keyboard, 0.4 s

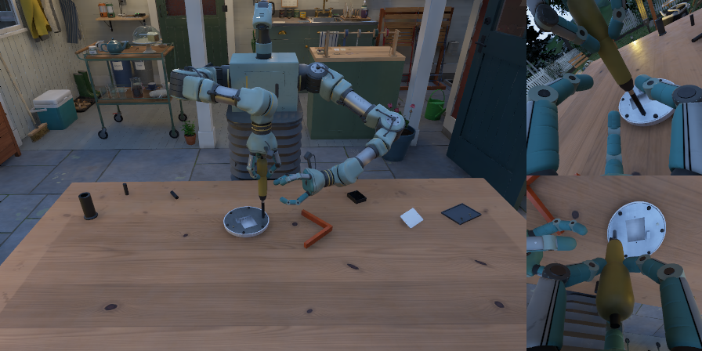R -10 587 1000, 0 100 1, -97 0 26, 22, tips 0 -19 145, 18 10 145, -16 9 145. L 53 650 1009, -94 0 -35, -35 0 94, 58, tips 0 37 147, 32 -19 147, -32 -19 147. Base. Camera 1545, -1 51 86, 100 1 0

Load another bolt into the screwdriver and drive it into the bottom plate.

R> f4 x15
